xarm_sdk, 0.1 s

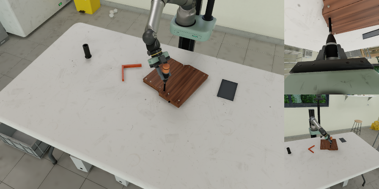R 789 121 929, 33 57 -75, -87 50 0, 36. Base. Camera 1634 403 1849, -56 -29 -77, -42 91 -3
arm.set_servo_cartesian([789.3, 121.0, 928.7, -180.0, 41.5, -119.8])
arm.set_gripper_position(280)
base.move(0.0, 0.0, 0.0)

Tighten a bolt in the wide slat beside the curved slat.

arm.set_servo_cartesian([789.3, 120.9, 928.1, -180.0, 41.6, -119.9])
arm.set_gripper_position(204)
